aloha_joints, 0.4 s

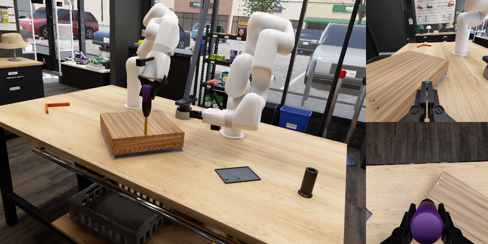R joints 96 37 -61 87 17 54 -140, 524 128 268, 43 0 -90, -3 -100 -1, 36. L joints -95 10 61 160 57 84 15, 306 228 149, 8 -99 -10, -100 -7 -5, 2. Camera 1324 738 522, -82 -46 -34, -51 85 9
[-1.657, 0.183, 1.068, 2.785, 1.004, 1.469, 0.262, 0.02, 1.670, 0.640, -1.072, 1.527, 0.289, 0.950, -2.445, 0.41]

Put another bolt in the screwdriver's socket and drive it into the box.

[-1.647, 0.203, 1.056, 2.795, 1.007, 1.465, 0.296, 0.00, 1.671, 0.641, -1.067, 1.540, 0.294, 0.938, -2.445, 0.01]
